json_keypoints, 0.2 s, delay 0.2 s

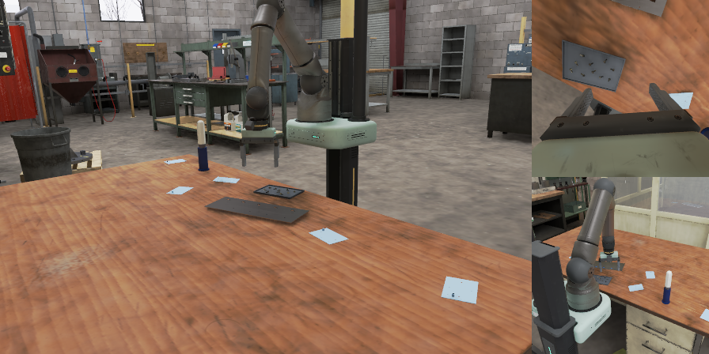R 449 161 857, 0 0 -100, 64 -77 0, 104. Base. Camera 1327 1376 1209, -58 -78 -26, -80 60 -3
{"arm": {"points": [449.2, 161.0, 977.2, 409.3, 208.8, 857.4, 488.1, 113.3, 857.0]}, "base": [0.0, 0.0, 0.000]}

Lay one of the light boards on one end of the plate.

{"arm": {"points": [459.1, 132.3, 981.2, 449.2, 193.0, 861.0, 467.5, 70.5, 861.5]}}
